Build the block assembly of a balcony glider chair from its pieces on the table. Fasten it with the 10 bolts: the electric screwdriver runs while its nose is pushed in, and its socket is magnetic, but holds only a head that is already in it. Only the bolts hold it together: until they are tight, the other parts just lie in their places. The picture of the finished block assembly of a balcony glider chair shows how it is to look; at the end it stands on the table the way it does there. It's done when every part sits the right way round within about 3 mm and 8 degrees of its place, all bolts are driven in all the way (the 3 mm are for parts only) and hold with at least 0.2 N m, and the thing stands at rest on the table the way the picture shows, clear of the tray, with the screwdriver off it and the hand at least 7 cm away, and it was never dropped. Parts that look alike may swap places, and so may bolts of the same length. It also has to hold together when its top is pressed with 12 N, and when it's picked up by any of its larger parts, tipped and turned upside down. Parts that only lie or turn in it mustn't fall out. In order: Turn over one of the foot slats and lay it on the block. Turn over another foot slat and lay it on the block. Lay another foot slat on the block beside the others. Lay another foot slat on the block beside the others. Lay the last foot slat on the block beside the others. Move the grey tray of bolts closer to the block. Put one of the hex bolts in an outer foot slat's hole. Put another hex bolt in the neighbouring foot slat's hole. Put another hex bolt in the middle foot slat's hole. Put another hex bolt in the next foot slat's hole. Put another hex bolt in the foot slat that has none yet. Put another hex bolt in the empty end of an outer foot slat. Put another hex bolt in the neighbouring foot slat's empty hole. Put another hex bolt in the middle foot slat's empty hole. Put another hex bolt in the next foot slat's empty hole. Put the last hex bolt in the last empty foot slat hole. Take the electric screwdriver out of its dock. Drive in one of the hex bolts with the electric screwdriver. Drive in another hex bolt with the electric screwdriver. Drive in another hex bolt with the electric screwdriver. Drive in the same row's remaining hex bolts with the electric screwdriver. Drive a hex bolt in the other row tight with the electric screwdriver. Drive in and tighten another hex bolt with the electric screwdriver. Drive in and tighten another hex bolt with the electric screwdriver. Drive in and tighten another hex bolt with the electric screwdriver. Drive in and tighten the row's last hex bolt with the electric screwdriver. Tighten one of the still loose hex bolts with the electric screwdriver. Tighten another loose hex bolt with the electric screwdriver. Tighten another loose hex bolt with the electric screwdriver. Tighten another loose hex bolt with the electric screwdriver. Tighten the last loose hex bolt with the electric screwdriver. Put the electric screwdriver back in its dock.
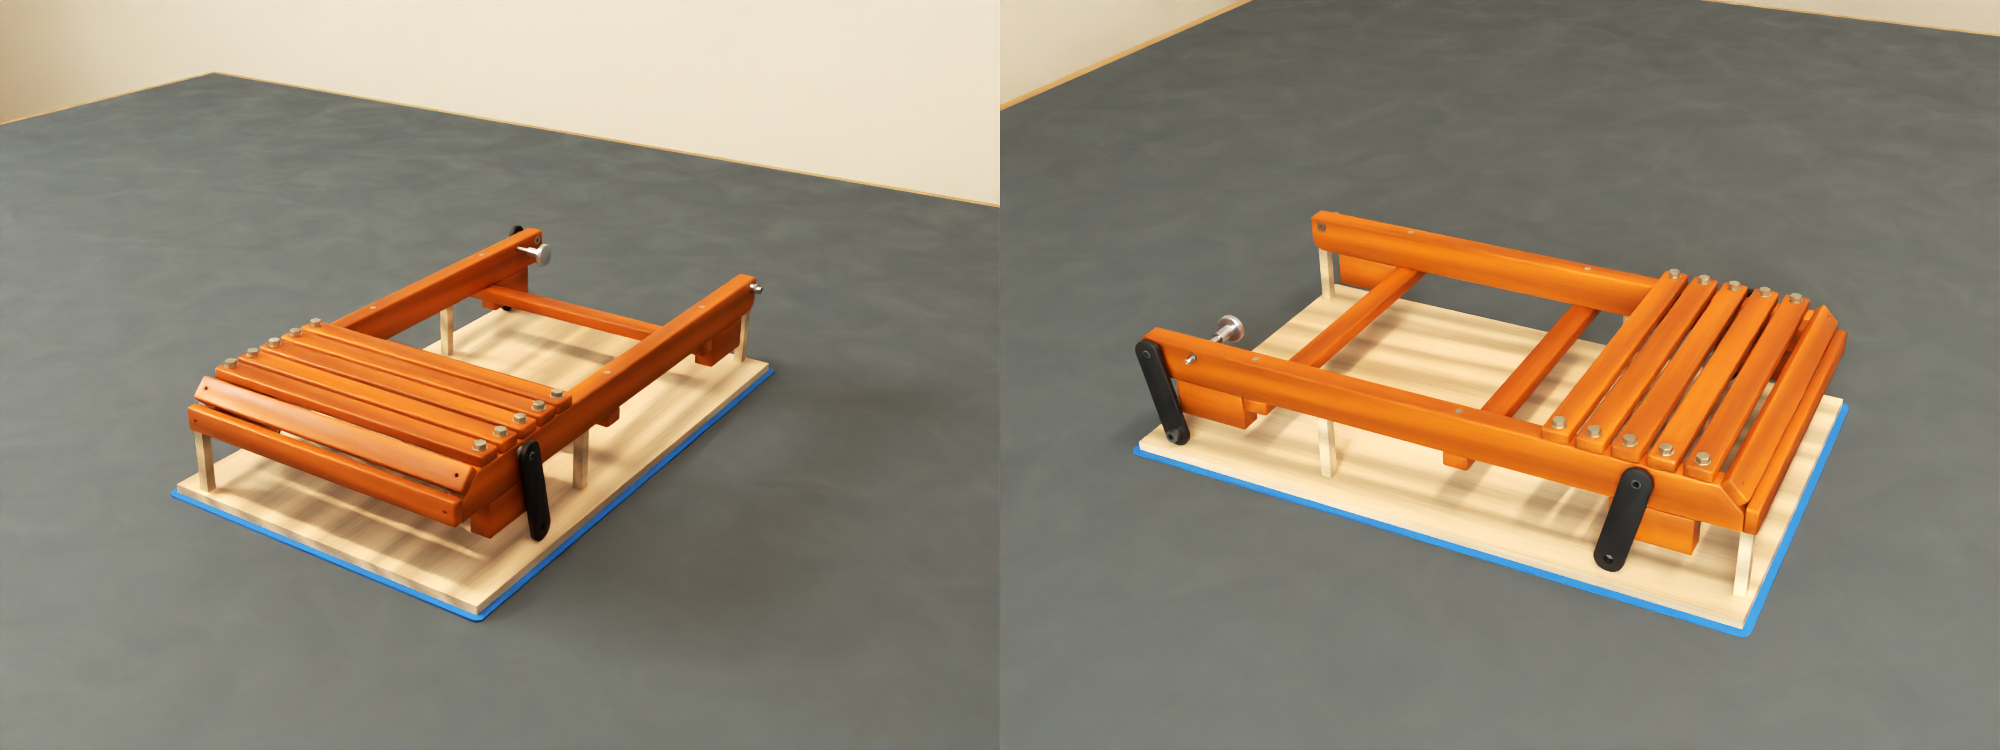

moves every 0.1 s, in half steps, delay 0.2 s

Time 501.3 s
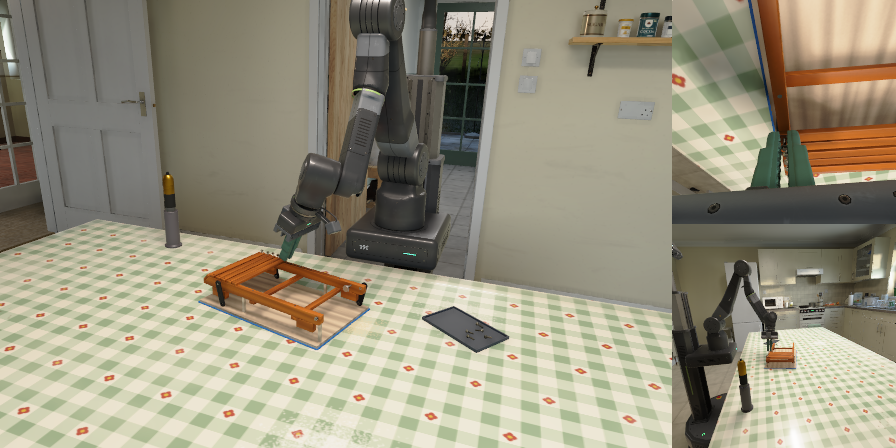C518 R474608516466591524445502416006e523474532

hold
hold
hold
hold
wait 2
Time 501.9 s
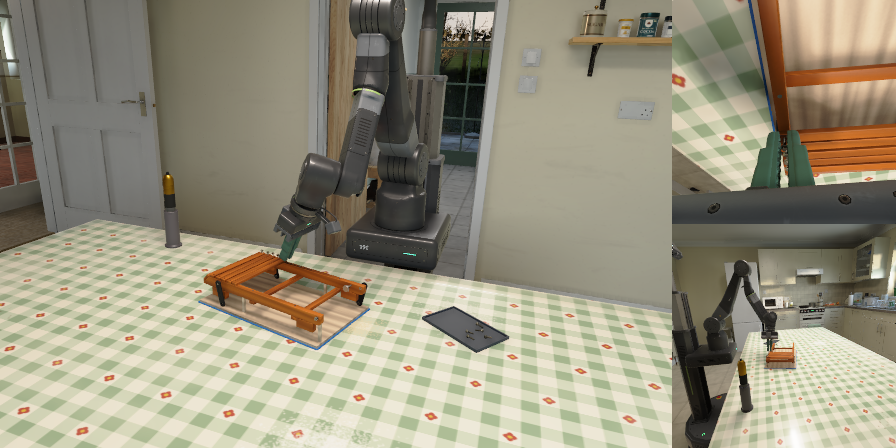C518 R474608516466591524445502416006e523474532

hold
hold
hold
hold
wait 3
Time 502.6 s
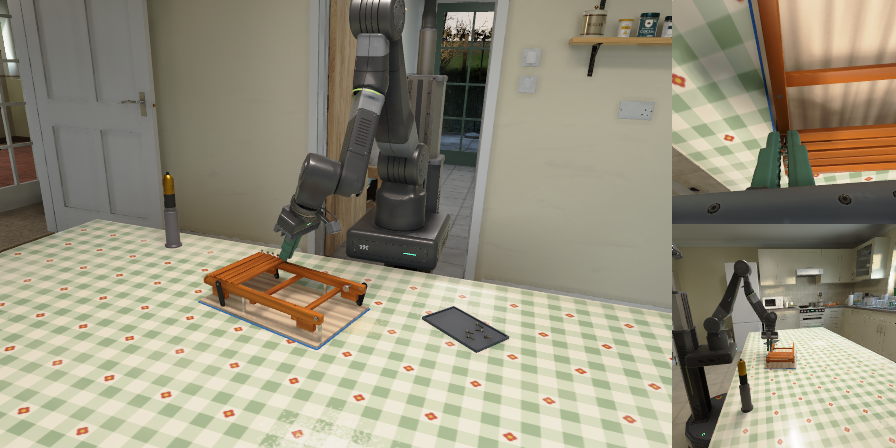C518 R474608516466591524445502416006e523474532

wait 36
R502498500500500500514
R502498500500500500507
hold
R500500502
hold
hold
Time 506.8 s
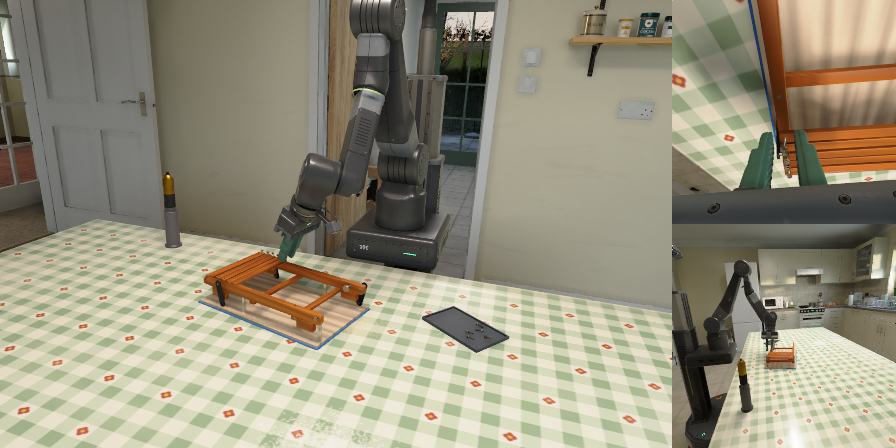C518 R474607516467591524445502416013e523474532

R502496502
R504488498
R511478495
R528466487500500496500
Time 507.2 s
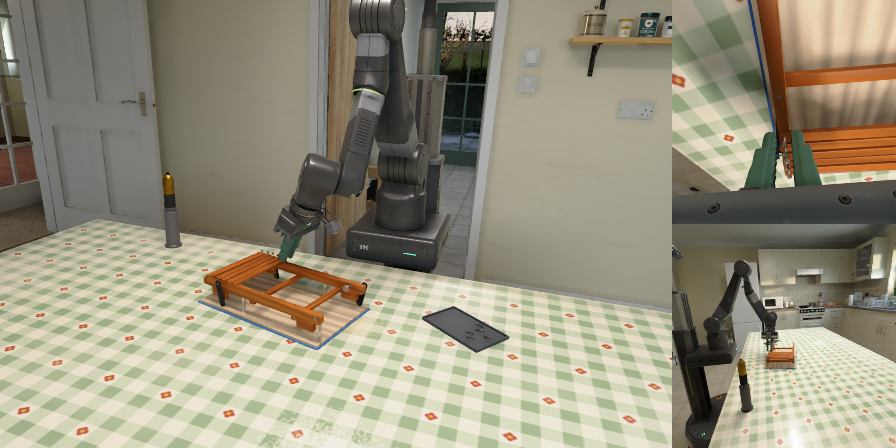C518 R474607516467591524445502417013e523473533

R547458477501500492500
R564464467504498484500
R579474459507494477497
R588484454507492471507
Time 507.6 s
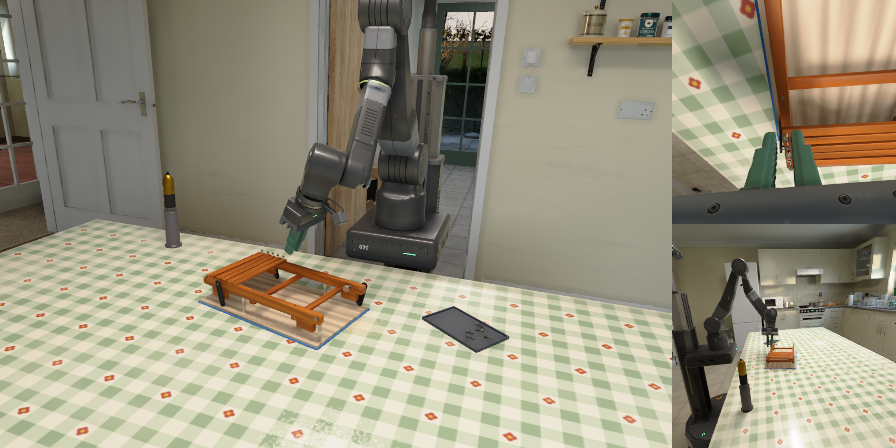C518 R481600512470592524445504416013e530469536

R590488452506494468500
R590498454504492466500
R592506456502490466500
R592508456502490464500
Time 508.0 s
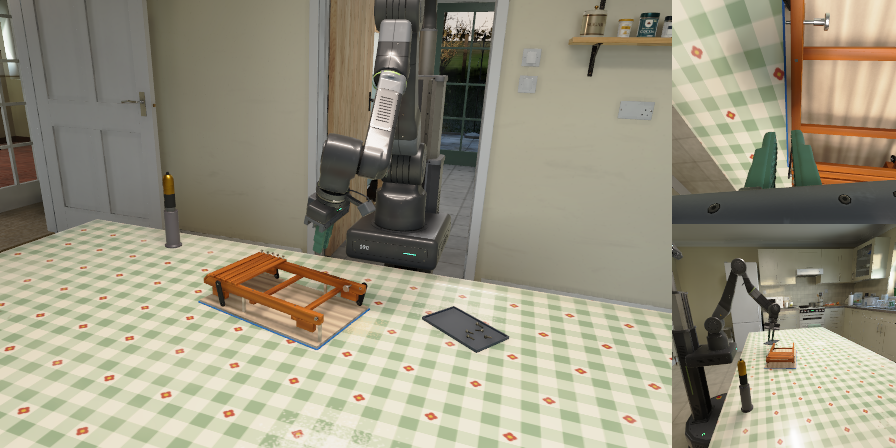C518 R499597501488595528452519414010e536470534

R592506456500490464500
R589508458496490463500
R585510459494488463500
R581510461494488465500
